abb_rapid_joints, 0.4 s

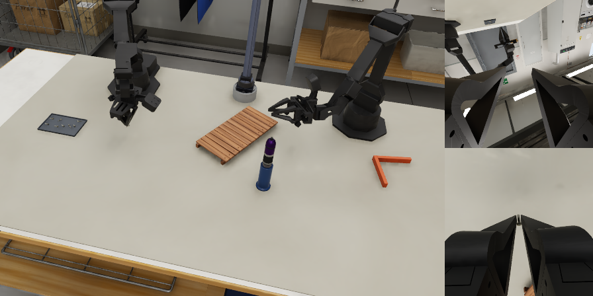R joints 23 8 104 -5 71 118, 403 -341 101, -2 -10 -99, -100 6 2, 6. L joints 35 0 141 138 59 10, 333 134 196, 34 -94 1, 91 33 26, 36. Camera 1261 138 887, -72 -12 -69, -21 98 4
T_ROB_R: MoveAbsJ [23.2,7.9,104.3,-4.9,71.3,118.2], vmax, fine, tool0;
T_ROB_R: g_MoveTo 5.9;
T_ROB_L: MoveAbsJ [35.4,0.3,140.7,138.4,59.2,9.7], vmax, fine, tool0;
T_ROB_L: g_MoveTo 35.5;

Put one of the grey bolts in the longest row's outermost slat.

T_ROB_R: MoveAbsJ [29.3,11.3,98.7,4.7,69.3,120.1], vmax, fine, tool0;
T_ROB_R: g_MoveTo 1.7;
